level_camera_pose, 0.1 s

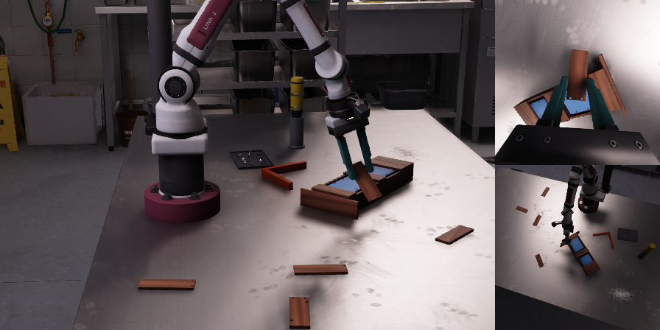R 244 525 1611, 28 96 3, -91 28 -30, 32. Camera 621, 0 30 95, 100 1 0
R561631653528596503409528470032

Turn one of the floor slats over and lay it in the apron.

R560631656531595495412526461029
